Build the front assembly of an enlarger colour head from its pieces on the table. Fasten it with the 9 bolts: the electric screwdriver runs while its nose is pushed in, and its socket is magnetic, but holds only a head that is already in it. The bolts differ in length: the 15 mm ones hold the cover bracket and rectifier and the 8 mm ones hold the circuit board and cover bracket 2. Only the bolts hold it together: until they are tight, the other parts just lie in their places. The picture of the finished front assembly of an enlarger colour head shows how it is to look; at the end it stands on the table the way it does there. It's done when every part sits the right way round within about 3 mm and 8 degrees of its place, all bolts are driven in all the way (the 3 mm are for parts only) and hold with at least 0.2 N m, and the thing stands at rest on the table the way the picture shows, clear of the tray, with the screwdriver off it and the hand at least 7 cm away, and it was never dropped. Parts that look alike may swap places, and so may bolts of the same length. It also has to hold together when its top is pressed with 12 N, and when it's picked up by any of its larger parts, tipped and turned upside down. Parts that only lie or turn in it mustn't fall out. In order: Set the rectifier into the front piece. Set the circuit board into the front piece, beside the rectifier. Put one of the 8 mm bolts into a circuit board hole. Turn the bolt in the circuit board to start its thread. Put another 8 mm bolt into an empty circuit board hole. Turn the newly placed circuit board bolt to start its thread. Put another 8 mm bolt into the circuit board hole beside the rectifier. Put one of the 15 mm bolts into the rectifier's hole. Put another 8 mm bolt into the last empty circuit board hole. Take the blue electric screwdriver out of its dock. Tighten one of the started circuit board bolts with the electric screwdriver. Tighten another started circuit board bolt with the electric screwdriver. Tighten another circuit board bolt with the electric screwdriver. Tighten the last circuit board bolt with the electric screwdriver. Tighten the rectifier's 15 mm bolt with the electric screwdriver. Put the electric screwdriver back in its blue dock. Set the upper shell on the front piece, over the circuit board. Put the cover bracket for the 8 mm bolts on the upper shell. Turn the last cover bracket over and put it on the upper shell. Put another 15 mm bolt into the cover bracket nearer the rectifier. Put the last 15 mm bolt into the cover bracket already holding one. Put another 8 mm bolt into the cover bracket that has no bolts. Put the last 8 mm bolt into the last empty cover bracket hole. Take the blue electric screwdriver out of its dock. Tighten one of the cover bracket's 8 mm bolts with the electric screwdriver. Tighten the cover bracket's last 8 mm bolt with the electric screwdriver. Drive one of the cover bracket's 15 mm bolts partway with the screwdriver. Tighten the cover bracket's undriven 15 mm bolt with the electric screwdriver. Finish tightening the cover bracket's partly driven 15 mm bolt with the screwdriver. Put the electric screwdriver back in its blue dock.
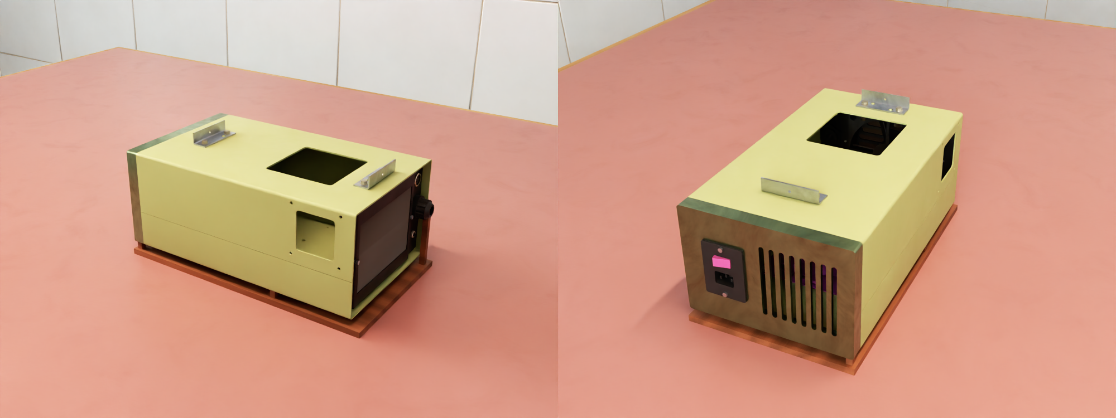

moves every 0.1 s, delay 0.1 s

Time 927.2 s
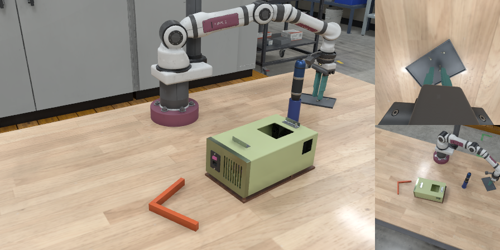C526 R623640599495600509537510408017

R494495508511515506500
R494497508511515506500
R495498508511515506500
R494498509511515507500
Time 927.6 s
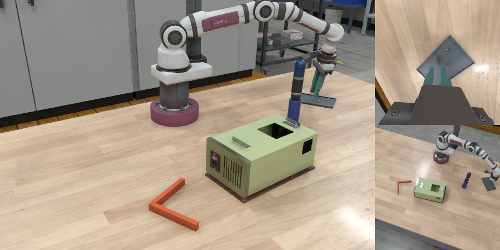C526 R621638603490596525515526405017

R495497508511515506500
R495497508511515506500
R496498508511515506500
R496498507511515506500
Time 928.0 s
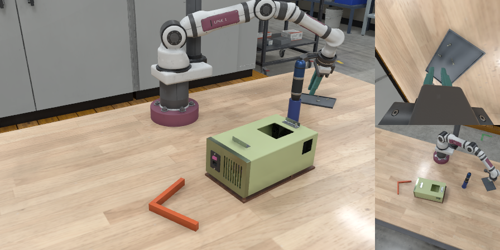C526 R619638606489590541492541409017

R497498507511515506500
R498498507512515506500
R498499507512515506500
R499499508511515506500
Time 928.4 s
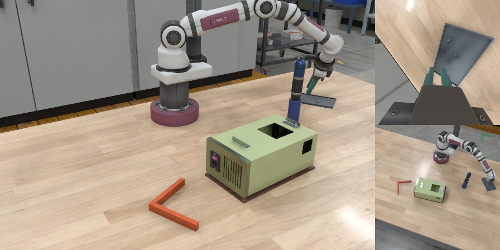C526 R617637609493582557469553421017

R499498508510515506500
R500498508510515506500
R501498508511515507500
R502499509511515507500
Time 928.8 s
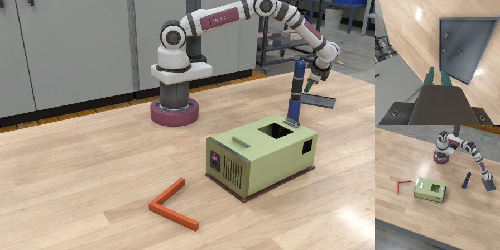C526 R617636612500572569449559438017

R502499508510515506500
R503498508510516506500
R504498508510516507500
R504499508510515507500
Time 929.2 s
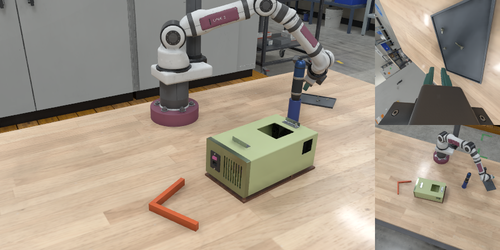C526 R618636616510562578432561460017

R505500507509515507500
R505500506509515507500
R505500504509516507500
R506501503509516507500
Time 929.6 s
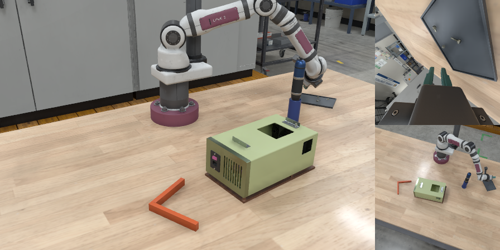C526 R620636619521553582419557484017

R507502502509516507500
R506502502509516507500
R505501500508516507500
R505501499508516508500
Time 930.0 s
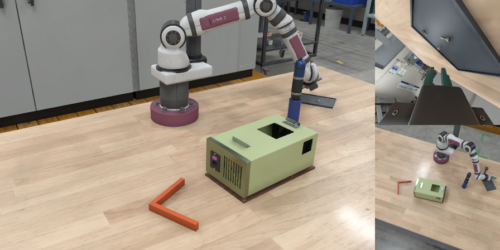C526 R622636620535546581413549510017

R505501497508516508500
R504502495508516507500
R503501493508516507500
R502501491507516507500
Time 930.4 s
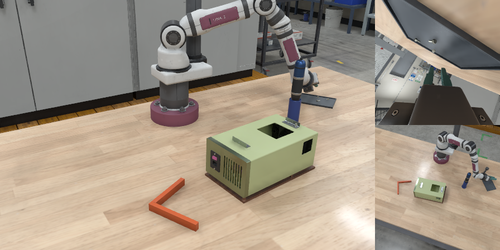C526 R624637618549542577414537535017

R502500488507517507500
R502501485507517507500
R501502483508516506500
R500502481508516506500
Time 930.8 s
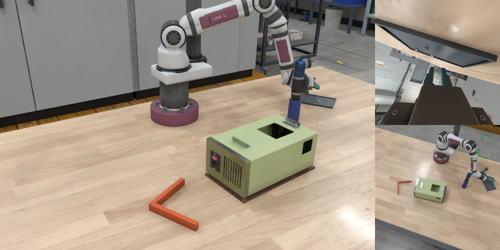C526 R625637613562540568422523558017

R499502479508517506500
R499503477508517507500
R499504476507516506500
R499505477507516506500
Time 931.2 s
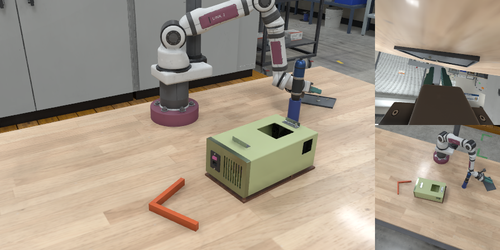C526 R624638604573539557436509576017

R499504483506513505500
R498503488504509504500
R499501494502505502500
hold
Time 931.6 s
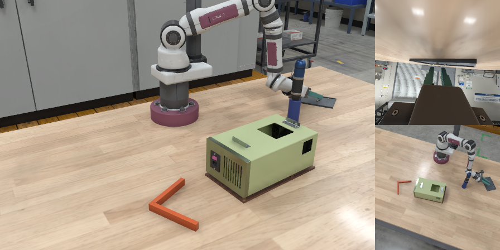C526 R624640598579540547449499586017

hold
R500500500
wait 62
R500501500
R500502500
R499504500
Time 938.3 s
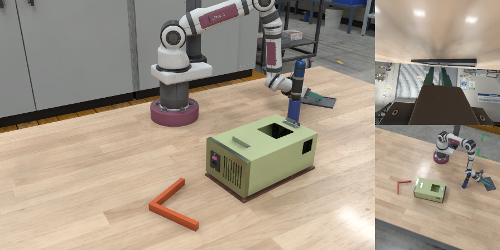C526 R624640597579540547450499586017

R499506501
R499507501
R499506501
R499504500
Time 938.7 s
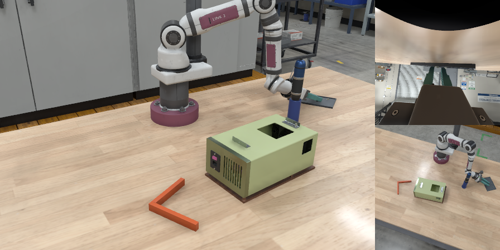C526 R623642598579540547450499586017

hold
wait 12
R500501500500500500483
hold
hold
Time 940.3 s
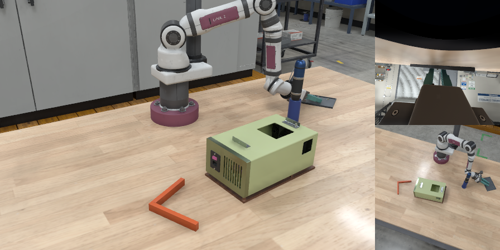C526 R623643598579539547450499586017

hold
hold
hold
hold
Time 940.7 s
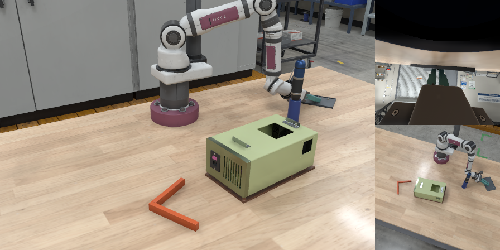C526 R623643598579539547450499586006

hold
hold
hold
hold
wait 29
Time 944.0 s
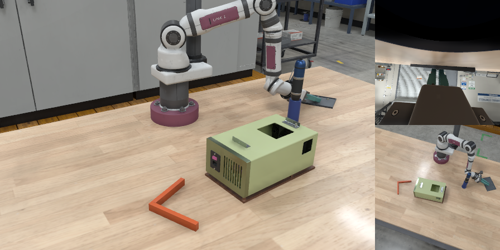C526 R623643598579539547450499586006

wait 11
R499496500
R499490500
R498481500498499499500
R494476499497497496500
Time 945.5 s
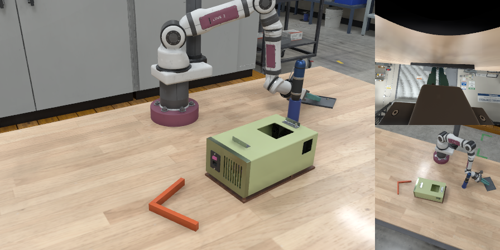C526 R623640598579540546450499586006

R490474497494494492500
R487475495492492489500
R488476495490490488500
R490477496489490487500
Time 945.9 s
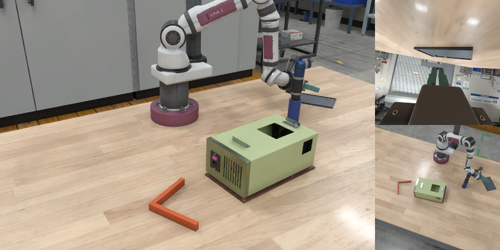C526 R619630596580535549443514581006

R492477497487490488500
R492475498487490489500
R493473498486489491500
R493471499486489492500
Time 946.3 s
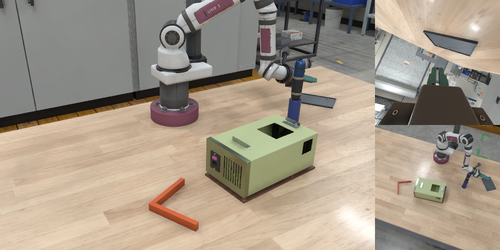C526 R615620595578532554437537568006

R492470499486489493500
R493469497485489493500
R496469495485489493500
R500470494485489493500
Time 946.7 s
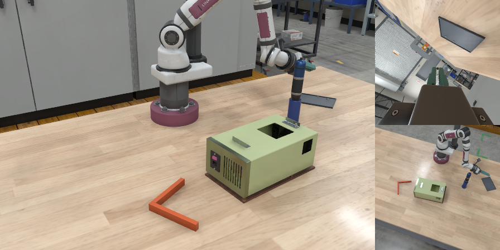C526 R612608594572536559433556548006

R505471492486489493500
R510473489487489492500
R515475485488488491500
R517479482488487491500
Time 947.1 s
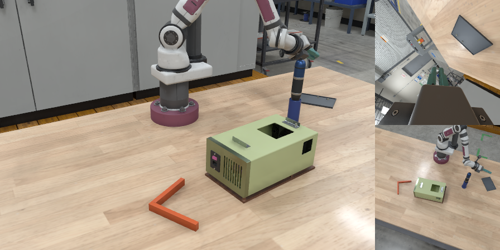C526 R615596590567541563434571525006

R516484477488487492500
R514489473487488493500
R509494469486488494500
R504497467486489494500
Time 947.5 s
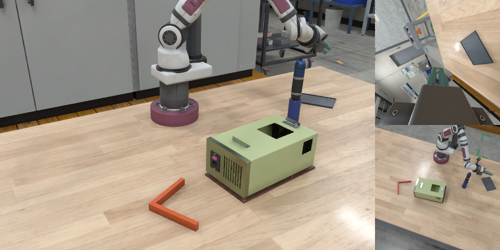C526 R621590580559545567440580499006

R497500466486489494500
R491502467486489494500
R485503468485488493500
R481503470485488493500
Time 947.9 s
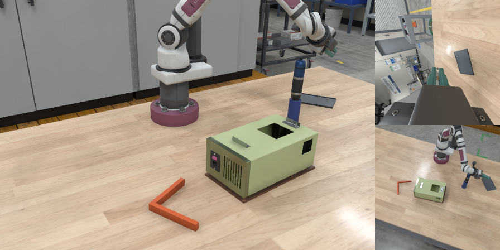C526 R619590566553554566449582474006

R477505472486488493500
R475507472486487494500
R474508471486487495500
R474509470485487496500
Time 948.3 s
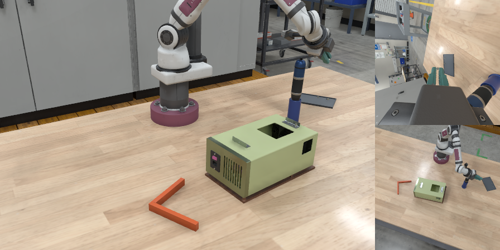C526 R610592553547561563464579450006

R474510469485488497500
R475510467485488498500
R476509466484488498500
R475508467484488499500
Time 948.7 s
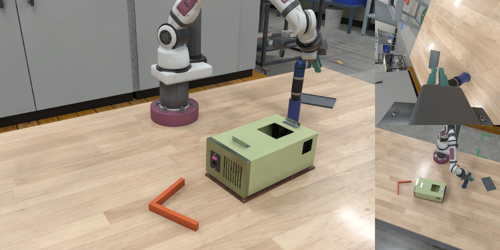C526 R600595540540571557478568430006

R474507468484487499500
R474505467485487499500
R475504466485487498500
R476503467485487498500
